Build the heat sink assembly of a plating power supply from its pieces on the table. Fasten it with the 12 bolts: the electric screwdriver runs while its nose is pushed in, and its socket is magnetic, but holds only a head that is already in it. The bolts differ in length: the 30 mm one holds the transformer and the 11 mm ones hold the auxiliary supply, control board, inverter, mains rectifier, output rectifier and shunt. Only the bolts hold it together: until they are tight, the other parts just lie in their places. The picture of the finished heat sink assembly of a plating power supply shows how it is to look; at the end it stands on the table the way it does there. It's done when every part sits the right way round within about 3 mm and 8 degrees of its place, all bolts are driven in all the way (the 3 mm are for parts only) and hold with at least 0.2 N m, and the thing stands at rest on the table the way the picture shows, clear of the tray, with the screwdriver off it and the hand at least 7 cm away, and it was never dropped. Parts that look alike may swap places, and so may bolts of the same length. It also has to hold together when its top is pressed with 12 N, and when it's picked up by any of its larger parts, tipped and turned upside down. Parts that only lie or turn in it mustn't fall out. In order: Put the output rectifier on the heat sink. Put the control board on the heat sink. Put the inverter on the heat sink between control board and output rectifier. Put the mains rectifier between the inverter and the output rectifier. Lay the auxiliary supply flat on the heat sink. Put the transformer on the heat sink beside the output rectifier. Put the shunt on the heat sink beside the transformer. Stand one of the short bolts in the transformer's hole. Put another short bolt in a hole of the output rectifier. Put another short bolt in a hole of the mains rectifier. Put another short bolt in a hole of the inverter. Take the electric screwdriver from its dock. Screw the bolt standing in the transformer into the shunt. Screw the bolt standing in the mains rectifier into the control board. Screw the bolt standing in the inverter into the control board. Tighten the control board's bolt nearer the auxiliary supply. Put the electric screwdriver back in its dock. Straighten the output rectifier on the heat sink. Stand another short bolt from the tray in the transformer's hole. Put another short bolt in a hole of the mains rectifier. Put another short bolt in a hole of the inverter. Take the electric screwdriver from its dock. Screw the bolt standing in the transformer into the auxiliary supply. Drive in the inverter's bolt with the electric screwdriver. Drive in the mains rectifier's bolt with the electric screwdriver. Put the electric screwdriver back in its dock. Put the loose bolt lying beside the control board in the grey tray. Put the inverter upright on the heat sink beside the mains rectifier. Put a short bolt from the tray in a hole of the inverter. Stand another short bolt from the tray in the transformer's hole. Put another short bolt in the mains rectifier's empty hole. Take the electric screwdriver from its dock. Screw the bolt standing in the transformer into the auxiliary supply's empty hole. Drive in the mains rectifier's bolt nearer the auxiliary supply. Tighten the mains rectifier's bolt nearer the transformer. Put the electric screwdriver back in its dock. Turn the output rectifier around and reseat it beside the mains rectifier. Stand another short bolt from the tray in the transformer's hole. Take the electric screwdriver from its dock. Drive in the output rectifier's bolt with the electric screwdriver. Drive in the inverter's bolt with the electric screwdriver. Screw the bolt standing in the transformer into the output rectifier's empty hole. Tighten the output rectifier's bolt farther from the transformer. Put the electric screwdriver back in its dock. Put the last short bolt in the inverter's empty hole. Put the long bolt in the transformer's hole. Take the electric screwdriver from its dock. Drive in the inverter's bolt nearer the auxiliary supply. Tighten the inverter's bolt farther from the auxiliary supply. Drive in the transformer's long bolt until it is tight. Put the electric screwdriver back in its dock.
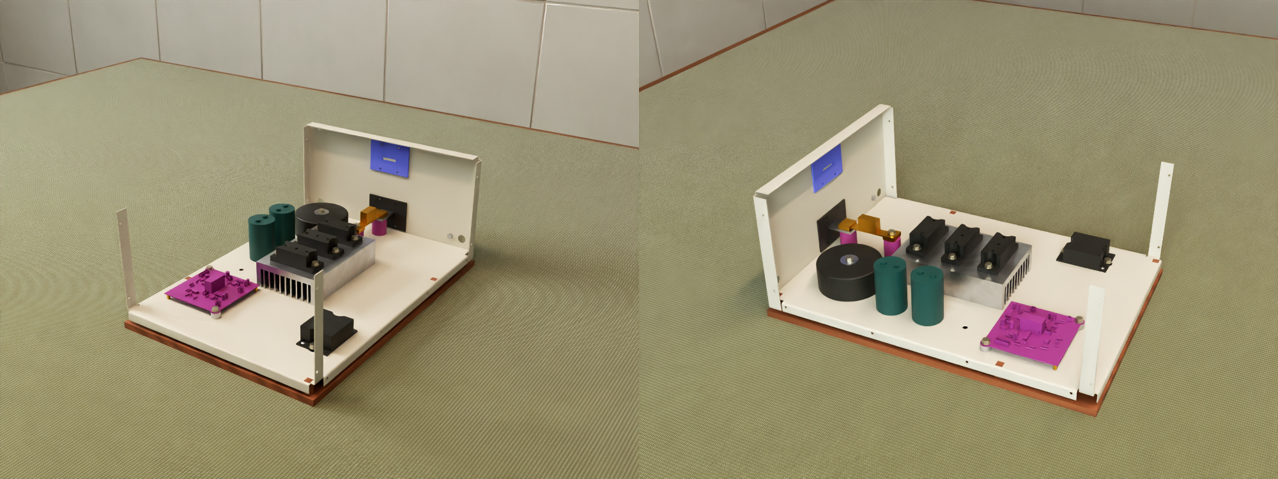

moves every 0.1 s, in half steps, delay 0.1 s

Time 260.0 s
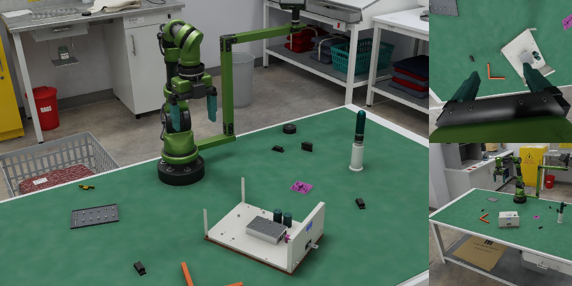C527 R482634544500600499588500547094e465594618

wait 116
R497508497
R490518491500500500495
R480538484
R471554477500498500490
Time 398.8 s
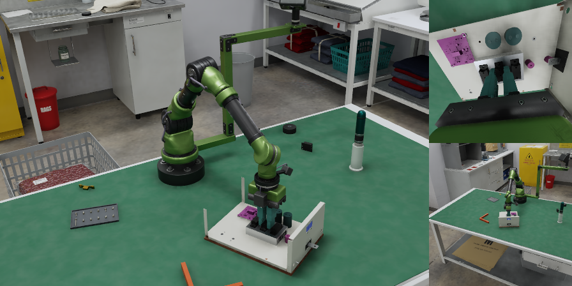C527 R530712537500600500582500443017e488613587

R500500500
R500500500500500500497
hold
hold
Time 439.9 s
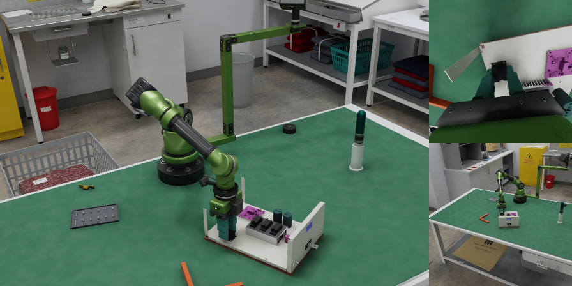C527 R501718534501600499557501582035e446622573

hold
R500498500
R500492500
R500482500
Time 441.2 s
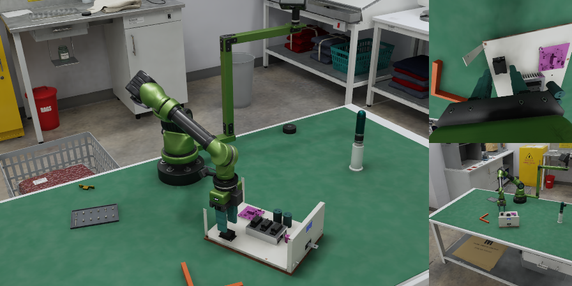C527 R501711534501600499557501582040e445619576

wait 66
R503500505
R508498515500496500500
R519496533500490500500
R530494553501484498500e503490509
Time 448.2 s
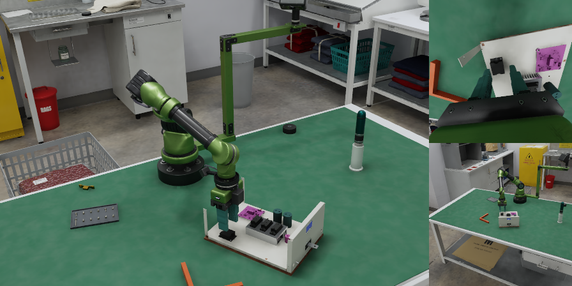C527 R503710537501600499555501583040e446618576

R541492567501482498508
R547490573501478498500
R554490577501476498500
R559490574501478498500e527492502
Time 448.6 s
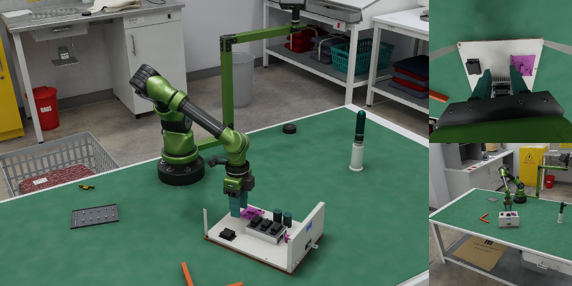C527 R512709551502600499543500590041e448615579

R566494572502478499506
R569496569502478499500
R572494567501476496500
R571492569501476496500
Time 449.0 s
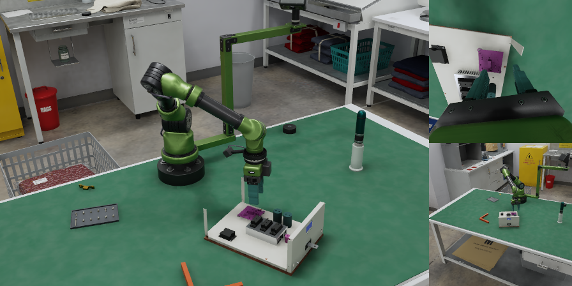C527 R526707566503600500527499596053e456614579

R570494571501474496506e550508492
R566494572501472496500
R561496575501472496500
R555500581501472498500
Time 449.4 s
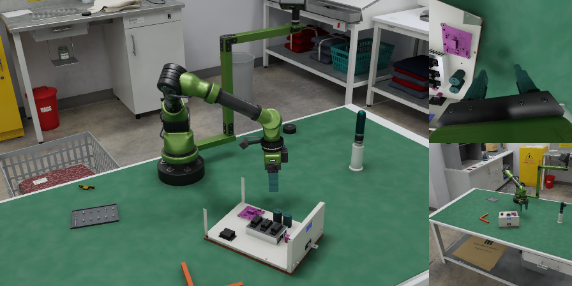C527 R541706581506600501507498600059e467615578

R549502588501470498507e552510501
R541502592501470496500
R536500594501470496500
R532498595501470496500
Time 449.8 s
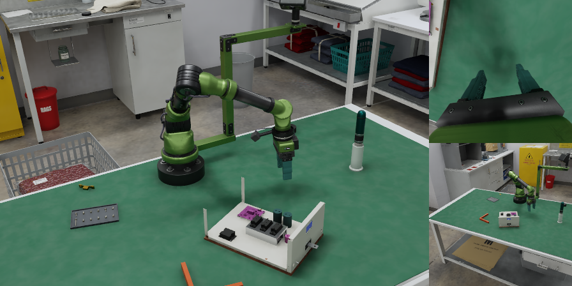C527 R551706600507600503485498599066e479616579

R525498597501470496505
R518500599503472497500e549508517
R515502603502474499500
R513502604501478498500
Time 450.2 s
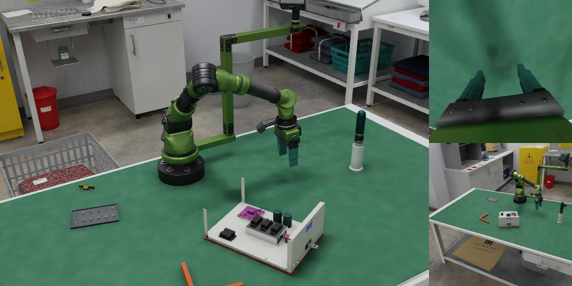C527 R556706622508600506465497593071e489617583

R511502603501482498500
R509502601501484498500e554508535
R509502601501484498500
R509500601502484499500
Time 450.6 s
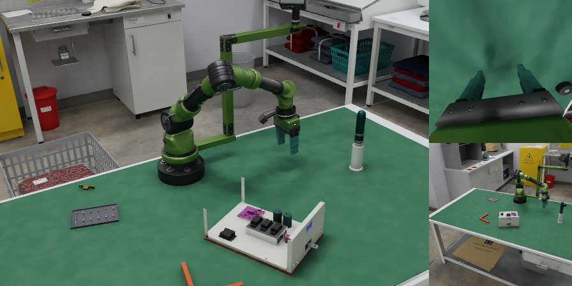C527 R558707644508599506452498588071e501618590

R510500599502484499500
R511500602501484498500
R515502603501480498500e554520558
R518502601501478496500
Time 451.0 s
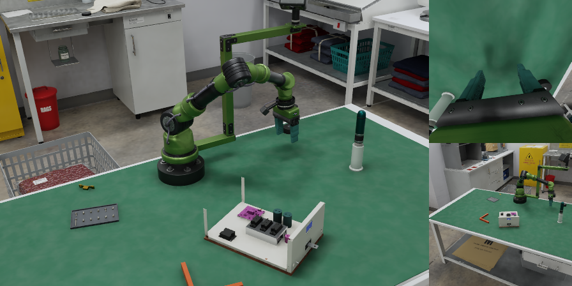C527 R561707666508599508442498581071e513620602

R521504598501476496500
R519504598502476499500
R516506599502476499500
R518506599501476496500e537534572
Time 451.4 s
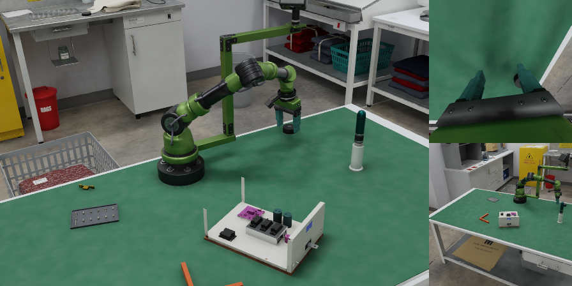C527 R565708687507599510428498570071e523625616

R519506598501476496500
R517508591501478496500
R512508572501482498500
R508504548501488498500e512524537
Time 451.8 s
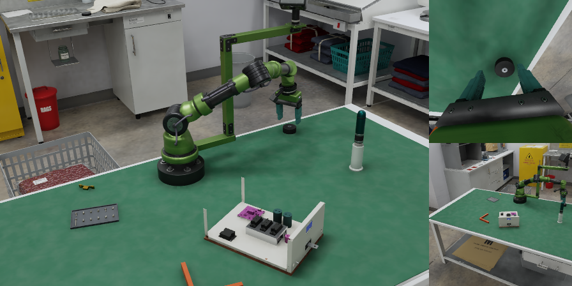C527 R568709707508599511418500557071e530632632

R506500527502494499500
hold
hold
hold
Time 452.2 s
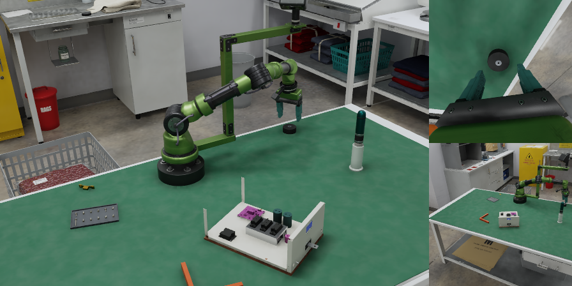C527 R570710712507599512415500553071e531636638

hold
R500500500
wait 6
R500502500
R501506498
R499514496
R500524494498498499500
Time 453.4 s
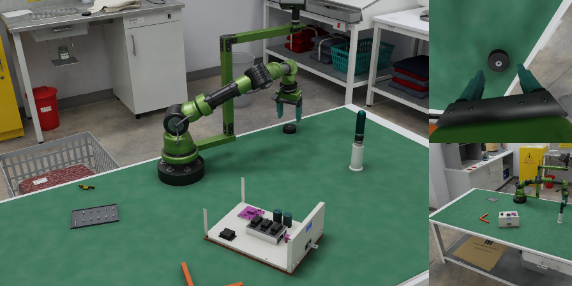C527 R570710712508599513415500553071e531636637

R500532494
R499536496
R501532496e510520495
R501524498
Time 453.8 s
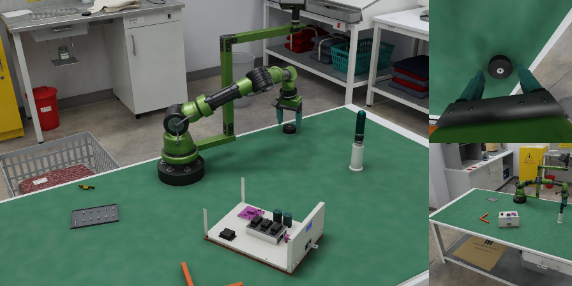C527 R570717710508599512415500552071e533638637

R500514500
R500506500
R500502500
hold
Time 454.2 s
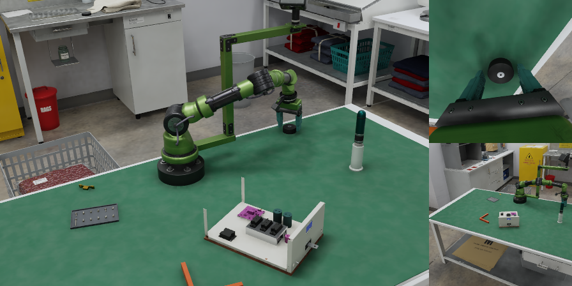C527 R570720710508599512415500552071e534641637

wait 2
R500500500500500500495
hold
R500500500500500500495
hold
R500500500500500500495
hold
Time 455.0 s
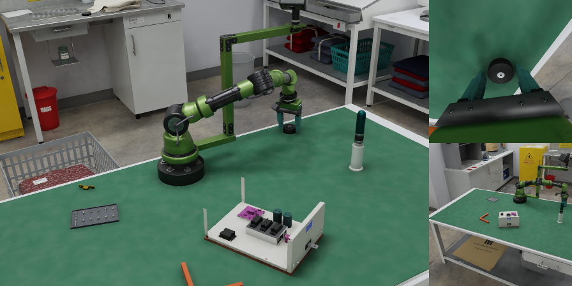C527 R570720710508599512415500552066e534641637

R500500500500500500495
hold
R500500500500500500495
hold
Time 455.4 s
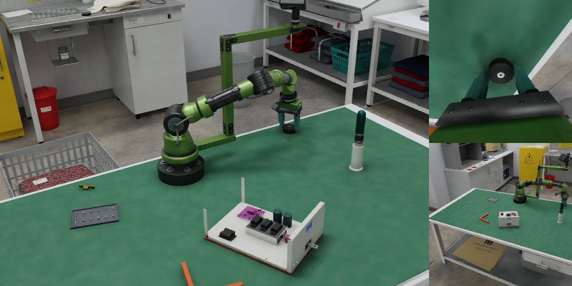C527 R570720710508599512415500552056e534641637

hold
R500500500500500500495
R500500500500500500495
R500500500501500498504
hold
R500500500500500500500
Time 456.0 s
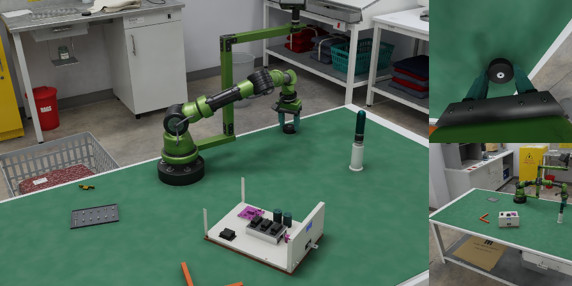C527 R570720710508599512415501552054e534641636

hold
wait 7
R500496500
R500488500
R501468496500502500500
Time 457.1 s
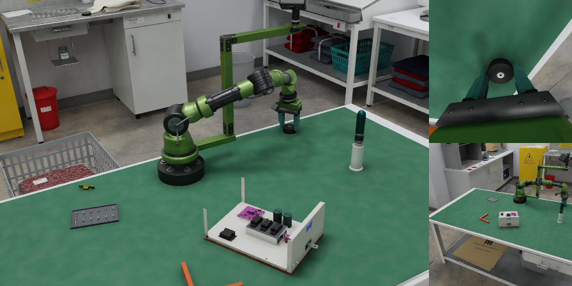C527 R570720710508599512415501552054e534640636

R501450490
R499432481500506500500
R498422472500510500500
R497426455500514500500e476456461
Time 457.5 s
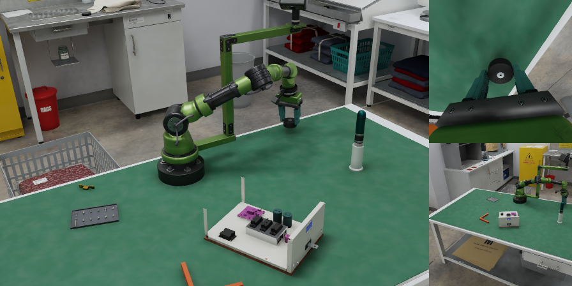C527 R570710708508599512416501554054e531635634

R495438440500518500500
R494458423500524500500
R493474412499528502500
R493482404499530502500
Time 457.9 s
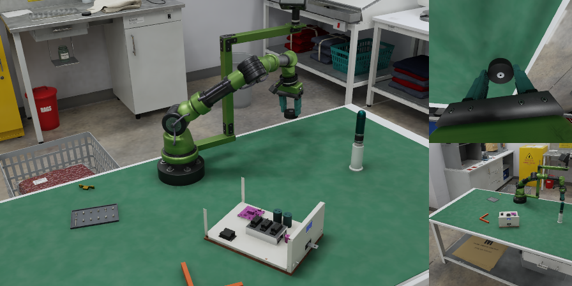C527 R568697696510599511424501565054e525625624

R495486400498530501500e459474433
R493492400498530499500
R492496402500532500500
R492498402499532502500
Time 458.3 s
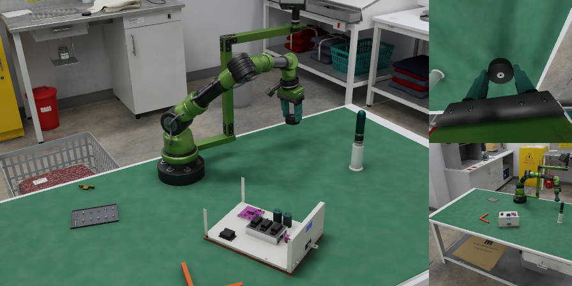C527 R567694675512599508440501580054e516619609

R493496400499532502500e453484448
R491498397498532499500
R490500395498532499500
R490502395499532502500
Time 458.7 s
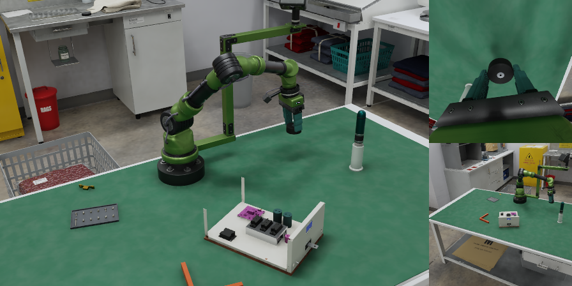C527 R565693653514599505461501592054e504615598

R489500397499532502500e449494462
R491500397498532499500
R491500397498532499500
R490500395500532500500
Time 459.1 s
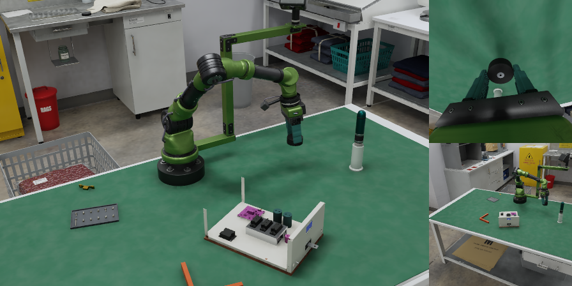C527 R563693631514599501484501599054e493612590

R487502392500532500500e456500474
R489502392500532500500
R490500395499532502500
R490496395498532501500
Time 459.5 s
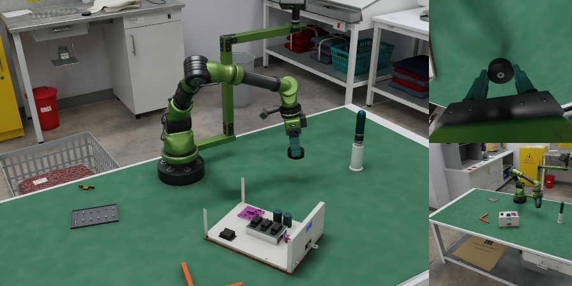C527 R560694608514599498508501600054e483612585

R490496393498532499500e474506484
R492498395498532499500
R493502400500532500500
R490502401500532500500
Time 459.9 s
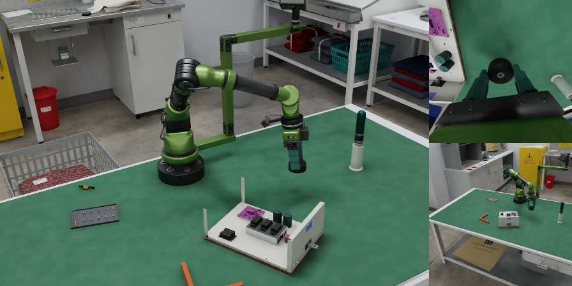C527 R558693585513599494532501595054e477613581

R489502398498532499500
R489504398498530499500e494518479
R490506401500530500500
R492510402500530500500
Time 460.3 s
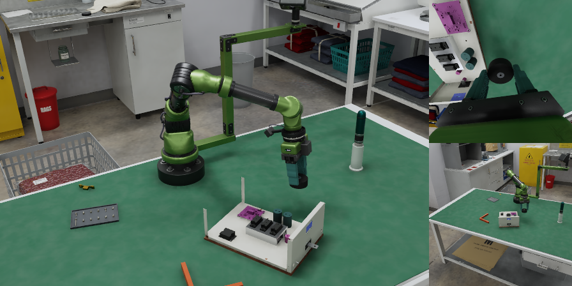C527 R556694564511599491553501585054e476616578

R494514402498530499500
R494528415498526499500
R492544429498522499500e511538472
R495556448498518499500
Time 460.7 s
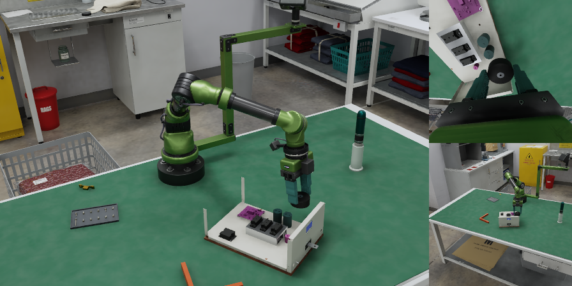C527 R554697544509599489570501572054e478621573

R496560465500512500500
R499554481500506500500
R500542492
R501528498
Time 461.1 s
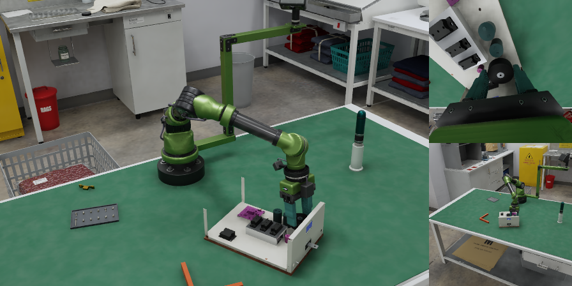C527 R553710535508599488576502564054e480629568

R500518500
R500510500
hold
hold
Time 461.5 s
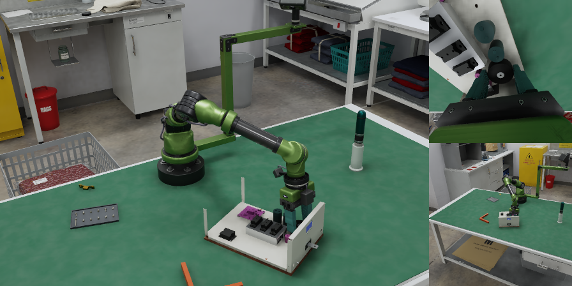C527 R553714535508599488577502564054e480631567

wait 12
R501504498501500498500
R501506498
R501504498501502498500
hold
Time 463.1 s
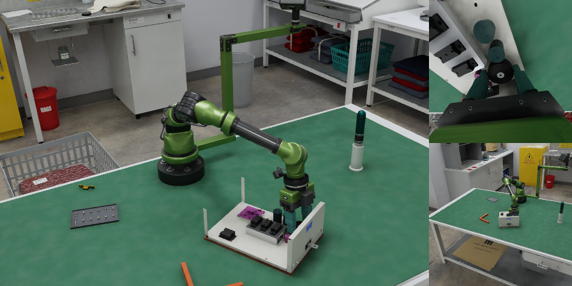C527 R553715535509599488576501564054e480632567

hold
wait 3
R499502502
hold
R500502500
